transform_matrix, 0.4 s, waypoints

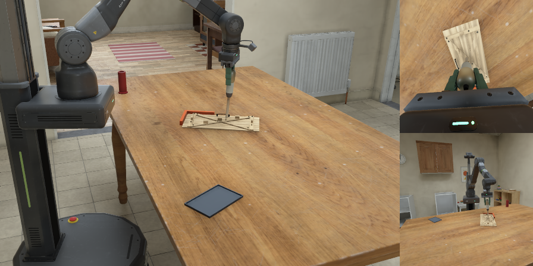R 629 135 946, 1 4 -100, -35 -93 -4, 34. Base. Camera 452 -1508 1420, 3 92 -39, 100 -3 0
matrix: 0.935 -0.354 0.006 0.629 -0.354 -0.934 0.041 0.135 -0.009 -0.041 -0.999 0.946; gripper: 0.034
base: 0.000 0.000 0.000

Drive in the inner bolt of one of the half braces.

matrix: 0.935 -0.354 -0.018 0.634 -0.352 -0.934 0.062 0.130 -0.038 -0.052 -0.998 0.943; gripper: 0.001
